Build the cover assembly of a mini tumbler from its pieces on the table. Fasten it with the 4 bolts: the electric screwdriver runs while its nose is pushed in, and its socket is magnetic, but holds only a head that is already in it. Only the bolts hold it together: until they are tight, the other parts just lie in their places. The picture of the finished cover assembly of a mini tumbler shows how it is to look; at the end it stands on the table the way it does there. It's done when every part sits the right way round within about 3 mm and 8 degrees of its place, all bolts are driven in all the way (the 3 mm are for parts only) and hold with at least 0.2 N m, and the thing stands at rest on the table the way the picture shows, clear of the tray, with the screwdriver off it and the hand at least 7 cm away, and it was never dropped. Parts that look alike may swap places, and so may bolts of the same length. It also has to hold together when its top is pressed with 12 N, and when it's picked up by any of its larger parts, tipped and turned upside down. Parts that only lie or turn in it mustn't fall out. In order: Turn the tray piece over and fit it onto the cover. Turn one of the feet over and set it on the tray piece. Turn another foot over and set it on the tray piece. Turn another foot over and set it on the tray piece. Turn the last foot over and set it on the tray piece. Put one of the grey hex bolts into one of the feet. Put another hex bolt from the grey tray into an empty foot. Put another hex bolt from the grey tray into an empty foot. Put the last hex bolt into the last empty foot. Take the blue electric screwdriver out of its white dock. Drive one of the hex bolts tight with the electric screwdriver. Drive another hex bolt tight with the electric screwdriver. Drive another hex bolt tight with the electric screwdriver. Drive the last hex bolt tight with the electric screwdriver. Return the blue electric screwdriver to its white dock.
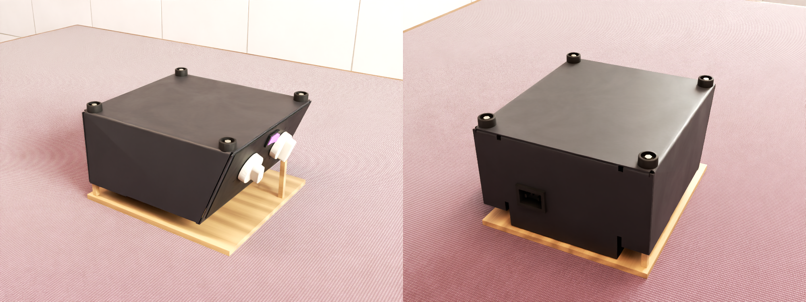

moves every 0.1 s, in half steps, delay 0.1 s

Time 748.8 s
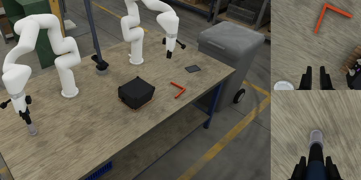C541 R341755487501600498481502598034e363655584 L562733615501600498465499406014e498654700

hold
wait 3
R500500500500500500520
hold
hold
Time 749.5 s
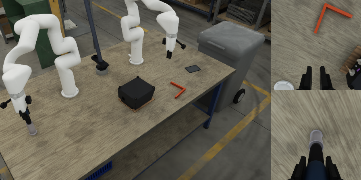C541 R341755487501600498481502598039e363655585 L562733615501600498465499406014e498654700

hold
hold
hold
hold
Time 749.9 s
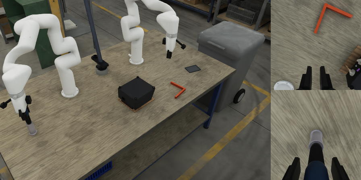C541 R341755487501600498481502598054e363655585 L562733615501600498465499406014e498654700

R500494500
R501486502
R500468500
R501452502
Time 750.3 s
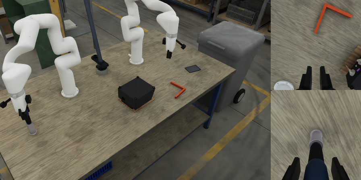C541 R341751487501600498481502598054e362655587 L562733615501600498465499406014e498654700

R500442500
R498442501
R499452498
R500466500
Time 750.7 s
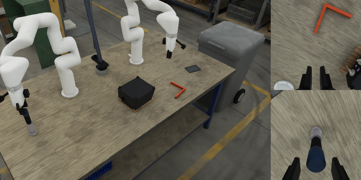C541 R340741487500600498481502598054e360656591 L562733615501600498465499406014e498654700

R501486502
R500494500
hold
hold
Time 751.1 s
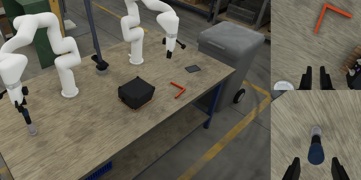C541 R341739487501600498481502598054e360656591 L562733615501600498465499406014e498654700

hold
hold
hold
hold
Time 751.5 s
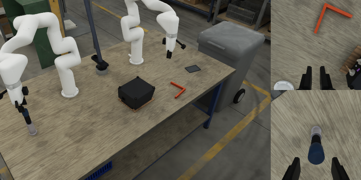C541 R341739487501600498481502598054e360656591 L562733615501600498465499406014e498654700

hold
hold
hold
hold
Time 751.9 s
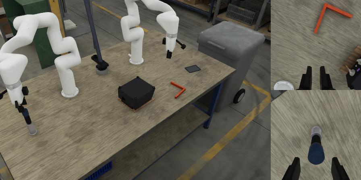C541 R341739487501600498481502598054e360656591 L562733615501600498465499406014e498654700

done
